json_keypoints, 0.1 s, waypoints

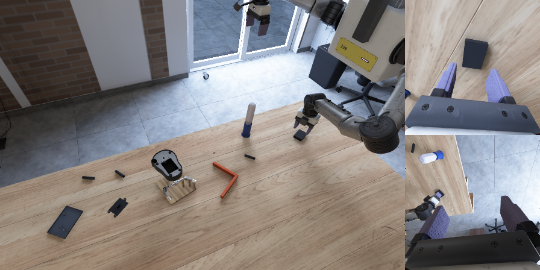R 484 -238 1232, 0 0 -100, 0 -100 0, 94. L 320 78 830, 0 0 -100, -40 92 0, 55. Base. Camera 1137 664 1701, -28 -62 -73, -92 39 2
{"right": {"points": [483.3, -238.3, 1351.5, 483.4, -181.1, 1231.6, 483.6, -295.1, 1231.4]}, "left": {"points": [319.5, 78.9, 949.5, 304.7, 112.9, 829.4, 334.8, 44.1, 829.7]}, "base": [0.0, 0.0, 0.000]}

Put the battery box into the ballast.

{"right": {"points": [483.7, -238.4, 1351.4, 483.9, -181.2, 1231.5, 484.1, -295.2, 1231.4]}, "left": {"points": [312.1, 76.0, 919.4, 297.2, 110.0, 799.3, 327.2, 41.2, 799.6]}, "base": [0.6, 0.0, 0.000]}
